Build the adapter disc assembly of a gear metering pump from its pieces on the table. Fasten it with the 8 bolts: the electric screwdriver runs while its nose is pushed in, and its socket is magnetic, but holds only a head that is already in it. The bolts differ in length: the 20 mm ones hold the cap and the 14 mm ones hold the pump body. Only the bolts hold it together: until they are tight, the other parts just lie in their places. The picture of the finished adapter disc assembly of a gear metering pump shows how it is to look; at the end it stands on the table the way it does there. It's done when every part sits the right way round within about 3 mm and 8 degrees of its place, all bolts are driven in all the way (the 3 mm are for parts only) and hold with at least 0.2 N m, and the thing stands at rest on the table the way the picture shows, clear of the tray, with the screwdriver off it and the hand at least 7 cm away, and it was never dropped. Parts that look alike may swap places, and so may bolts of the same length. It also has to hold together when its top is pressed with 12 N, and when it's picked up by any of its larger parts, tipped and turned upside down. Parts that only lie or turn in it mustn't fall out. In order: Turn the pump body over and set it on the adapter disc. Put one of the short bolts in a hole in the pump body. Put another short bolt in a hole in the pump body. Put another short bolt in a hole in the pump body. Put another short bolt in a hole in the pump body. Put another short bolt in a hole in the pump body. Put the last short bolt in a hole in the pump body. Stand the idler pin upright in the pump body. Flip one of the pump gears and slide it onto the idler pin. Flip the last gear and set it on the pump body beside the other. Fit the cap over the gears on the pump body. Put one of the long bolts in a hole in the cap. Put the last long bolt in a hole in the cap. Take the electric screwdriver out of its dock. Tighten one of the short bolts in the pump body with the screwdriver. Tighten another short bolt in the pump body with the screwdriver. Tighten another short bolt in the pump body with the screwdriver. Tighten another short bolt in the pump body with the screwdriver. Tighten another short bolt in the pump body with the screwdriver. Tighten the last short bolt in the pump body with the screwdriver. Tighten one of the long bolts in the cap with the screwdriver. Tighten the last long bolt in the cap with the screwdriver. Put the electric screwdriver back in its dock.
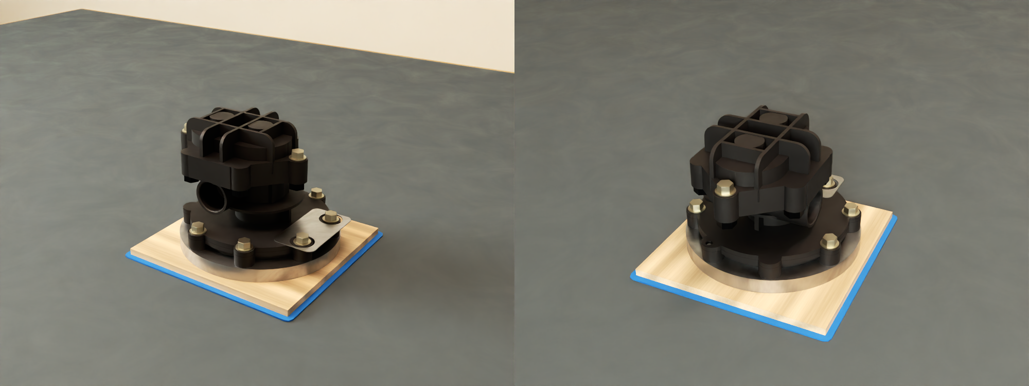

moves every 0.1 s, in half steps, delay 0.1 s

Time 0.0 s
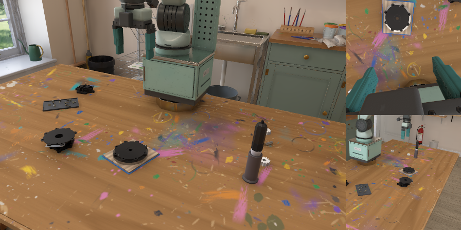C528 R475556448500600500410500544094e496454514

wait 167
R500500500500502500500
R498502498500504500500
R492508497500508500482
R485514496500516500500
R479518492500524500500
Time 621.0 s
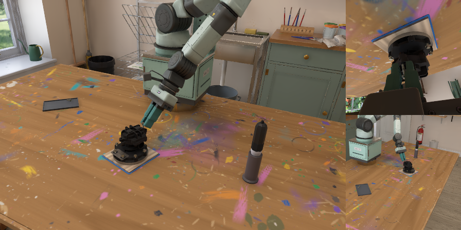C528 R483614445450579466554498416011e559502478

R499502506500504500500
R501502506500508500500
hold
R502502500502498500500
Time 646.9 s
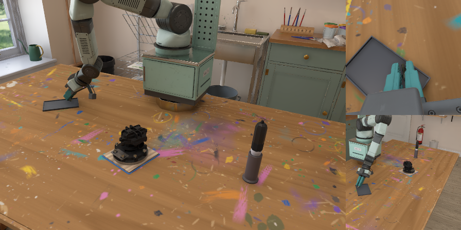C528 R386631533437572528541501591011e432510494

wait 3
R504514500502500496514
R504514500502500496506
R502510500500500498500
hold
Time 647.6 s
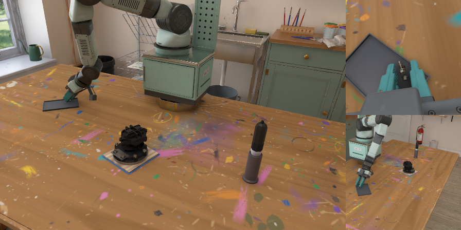C528 R386632534438573529541499591025e432512493

hold
hold
hold
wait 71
R500496500
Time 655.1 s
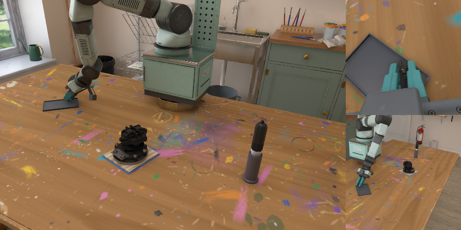C528 R386632533438573528541500591017e432511494

R502488500
R505480493500498498500
R510474483501496494540
R521470468503492490540
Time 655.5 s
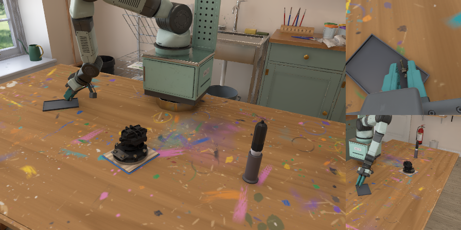C528 R387629532439574528540499592017e433509494

R531472452504488483540
R543476435506482479540
R552480424505480475540
R560486419505478473540
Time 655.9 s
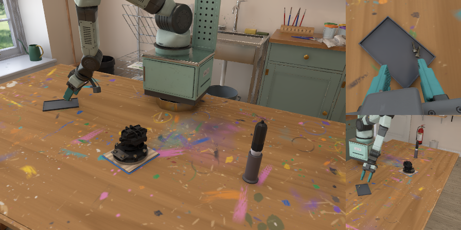C528 R395623521446581524529491595055e442499488

R563488417505476471532
R567486418503476472500
R570484420503474474500
R570484422501474474500
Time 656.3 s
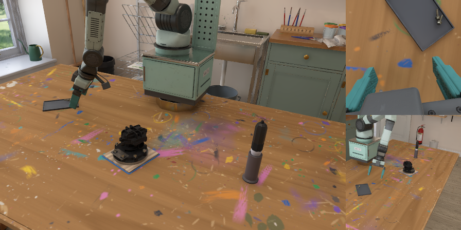C528 R409620503460590518509484598094e456491481

R572484424501474474500
R570480426499474476500
R571474428500472478500
R569468434500472480500
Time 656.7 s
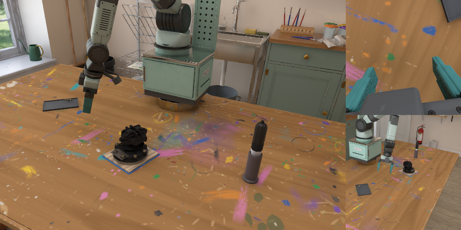C528 R425616486474596512486484598094e469485478

R567464436498474482500
R563464437498476486500
R563468435501474488500
R567472430501472488500
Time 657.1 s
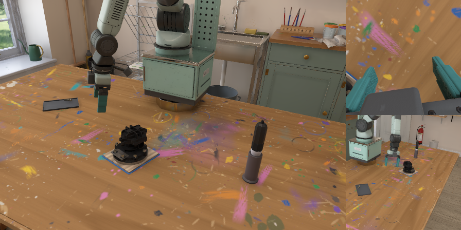C528 R440608472484598507464487593094e481477479

R569478428499472488500
R568486422499472488500
R568496422499470490500
R572502422497470490500
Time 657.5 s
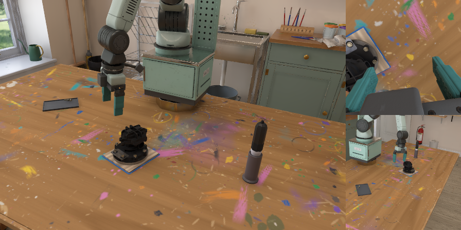C528 R455604455491600504444491582094e491475479

R571506428497472488500
R562510441497476490500
R555512450497480492500
R540512465497486494500
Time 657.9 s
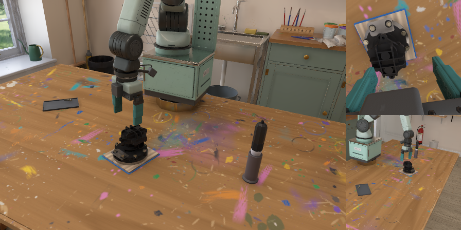C528 R469605442497600502430497571094e496477476

R524512479498490496500
R511510489
R504506496
hold
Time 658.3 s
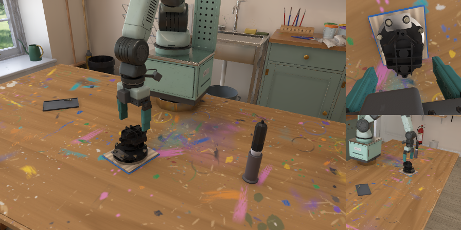C528 R475608437500600500424500565094e496479473

hold
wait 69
R500502498
R498506496
R493512495
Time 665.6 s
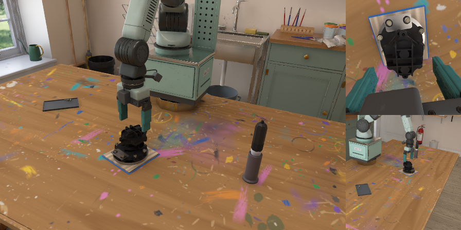C528 R475608437500600500424500565094e496480473

R491518493
R491526491
R493532493
R496532496
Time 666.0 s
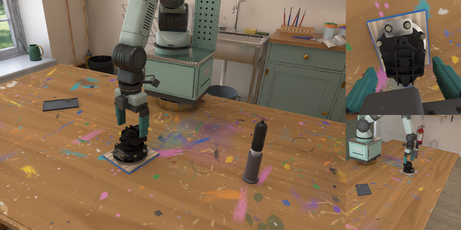C528 R473613435500600500424500565094e494483470

R500530500
R502524500
R502518500
R502512500
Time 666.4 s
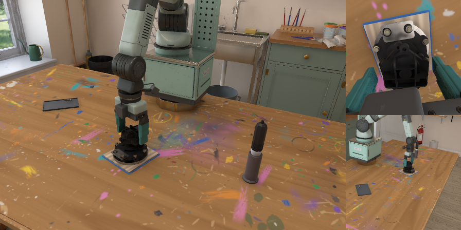C528 R473619435500600500424500565094e493488467

R502508500
hold
hold
R500500500500500500460
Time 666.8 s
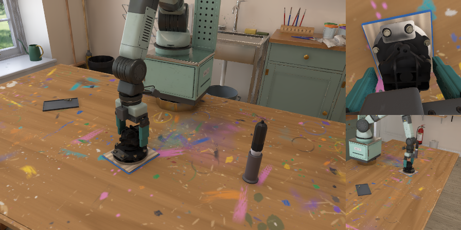C528 R473621435500600500424500565094e492489466

R500500500500500500460
R500500500500500500460
R500500500500500500460
R500500500500500500490
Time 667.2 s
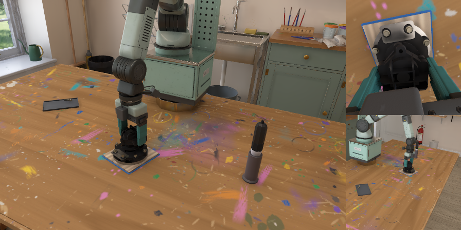C528 R473621435500600500424500565074e492489466

R500500500500500500490
R500500500500500500490
R500500500500500500490
hold
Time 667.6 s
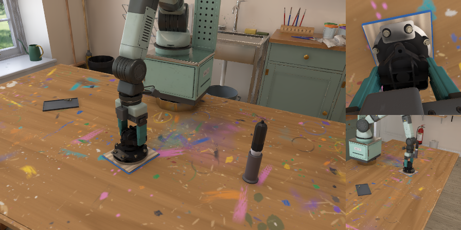C528 R473621435500600500424500565075e492489466

hold
hold
hold
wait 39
R500500500500496500500
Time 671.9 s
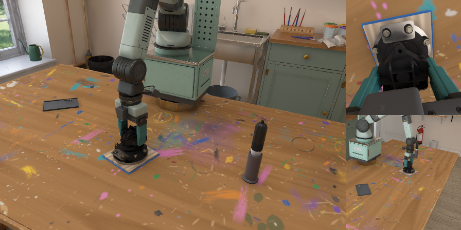C528 R473621435500600500424500565075e492489466

R500500498
R500500498500496498500
R500500498500494498500
R500498498500494500500
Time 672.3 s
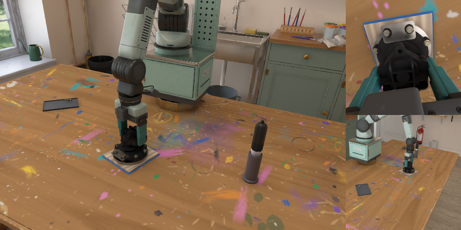C528 R473621434501600500422500563074e491489466

R500500498500494500500
hold
hold
R498502498
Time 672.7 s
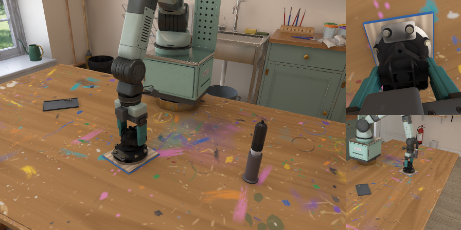C528 R473621434501600501422500562075e491489466

hold
R498502498500496500500
hold
hold
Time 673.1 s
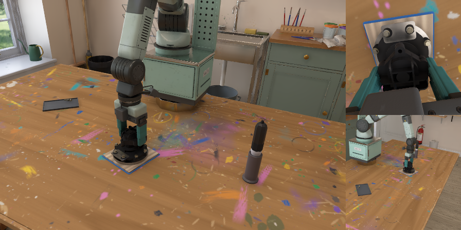C528 R473621434501600501421500562075e491489466

hold
hold
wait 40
R498500498498498500515
hold
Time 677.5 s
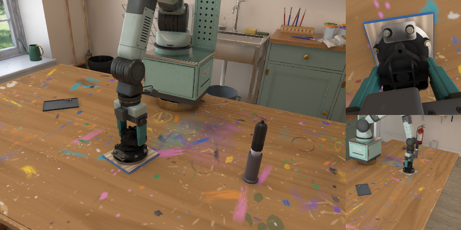C528 R473621434501600501421500562075e491490466

hold
hold
R500502502500498500500
hold
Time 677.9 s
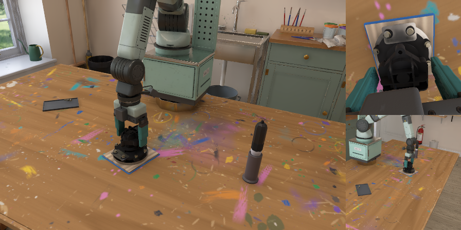C528 R473621434501600500421501561090e490489466

hold
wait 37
R500498500
R500494500
R502490500
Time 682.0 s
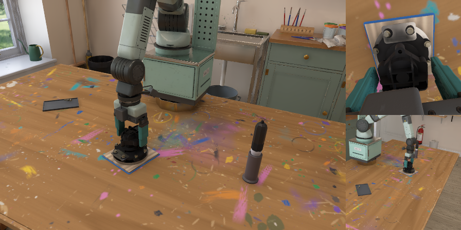C528 R473621434501600500421501561090e490489466

R502478500
R500468500
R492458505500502500500
R484456516500504500504
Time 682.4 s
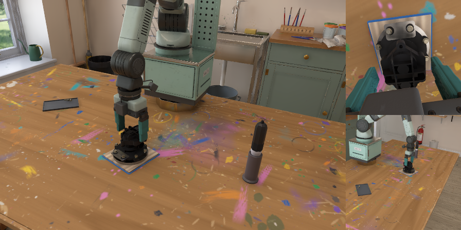C528 R473615434501600500421501561090e492486468

R469460530500506500500
R454466541500508500500
R442478555502510500500
R435488566502512500500e465482528
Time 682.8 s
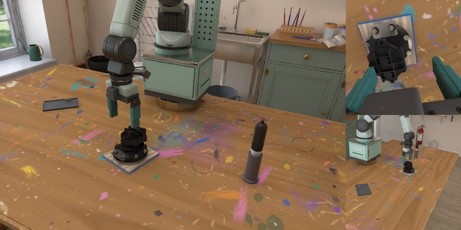C528 R466607440501600500423501564094e489479475

R429490572500514500500
R432492574500514500500
R430496576500514502500
R432498578500514502500
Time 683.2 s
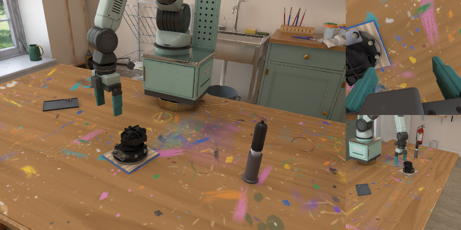C528 R449605457501600500431501572094e479475483

R434498580500514500500
R438498579500514500500
R436500577500514500500
R432504574500514500500
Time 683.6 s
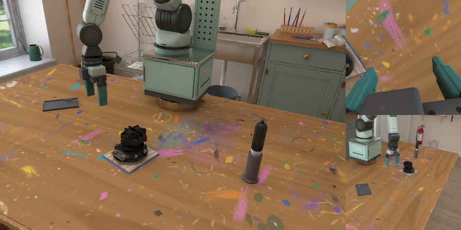C528 R435604475501600499439501579094e468473491

R425510571500514502500
R423514569502514500500
R425514569502512498500
R425512569504512496500
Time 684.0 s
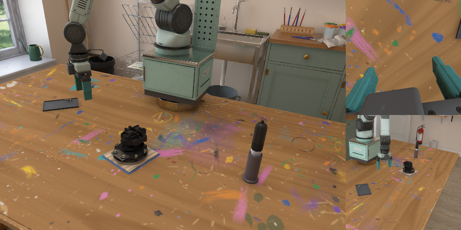C528 R419607490501600500448501585094e456475500

R427508570505514491500
R429504572505514487500
R431502572506512485500
R433504570508512485500
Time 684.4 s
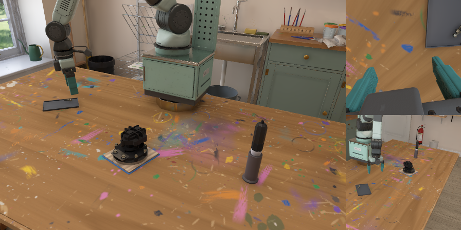C528 R403608506509600502456502590094e444481507

R441504567508512485500
R447504564507510487500
R459506551505508489500
R472508537503506494500
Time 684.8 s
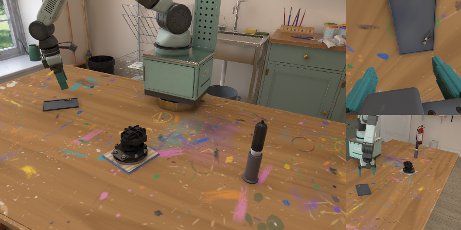C528 R390609520520598507464501593094e434490512

R486506522504504498500
R495504509
R498502500500500500500
hold
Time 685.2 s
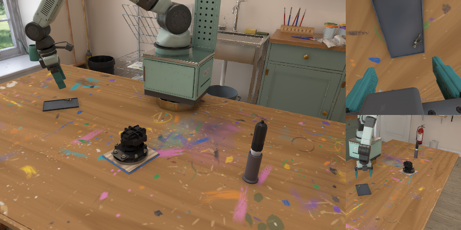C528 R387610524522597508466500594094e430494513

R500500500
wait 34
R500502500500498500500
R502502500500494502460
R502502500500488504460
